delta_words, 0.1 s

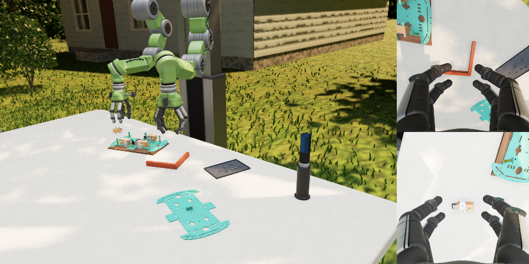R -417 474 1614, -2 100 -9, -24 -9 -97, 76, tips 18 -46 147, 18 46 146, -18 46 147, -18 -46 146. L -124 411 1217, 0 100 0, 96 0 -28, 42, tips 18 29 146, 18 -29 147, -18 -29 147, -18 29 147. Base. Camera 550, -2 33 94, 100 5 0

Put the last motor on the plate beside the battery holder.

R left 1 down 7 tipaway 0 close 1t500500500i500500500m500500500r500500500 L right 0 open 1t500500500i500500500m500500500r500500500 B500500500
